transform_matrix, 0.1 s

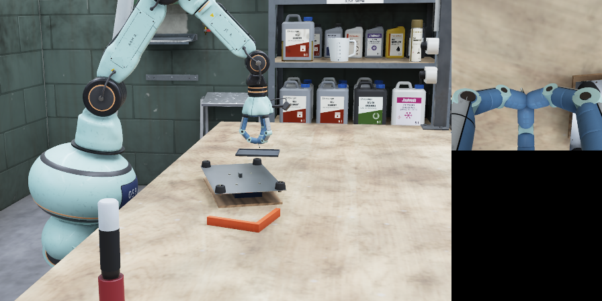R 424 83 845, 2 0 -100, -27 -96 -1, 0, tips 0 -8 133, 8 3 132, -7 3 132. Base. Camera 684 -1849 1244, -18 96 -21, 98 18 -1
matrix: 0.963 -0.269 0.015 0.424 -0.269 -0.963 0.003 0.083 0.014 -0.007 -1.000 0.845; gripper: 0.000; thumb: 0.000 -0.008 0.133; index: 0.008 0.003 0.132; middle: -0.007 0.003 0.132
base: 0.000 0.000 0.000

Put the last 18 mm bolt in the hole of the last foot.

matrix: 0.966 -0.257 -0.034 0.428 -0.259 -0.955 -0.145 0.047 0.005 0.149 -0.989 0.855; thumb: 0.000 -0.006 0.131; index: 0.006 0.003 0.131; middle: -0.006 0.002 0.132
